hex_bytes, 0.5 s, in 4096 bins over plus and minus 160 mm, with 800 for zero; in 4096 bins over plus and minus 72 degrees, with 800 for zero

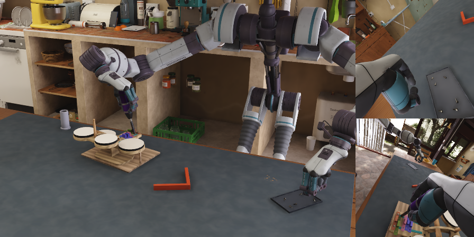R -206 594 1627, 21 98 0, 74 -15 -66, 25, tips 22 36 153, 33 80 154, 10 83 153. L 443 716 1159, 0 100 0, 78 0 63, 0, tips 24 -44 134, 27 -72 136, 9 -54 93. Base. Camera 1547, 0 37 93, 100 0 0

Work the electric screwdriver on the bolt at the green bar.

8057FD7F48067FD7A7EAE800800800800800800800800800800800800800800800FFF800800800800800800800800800800800800
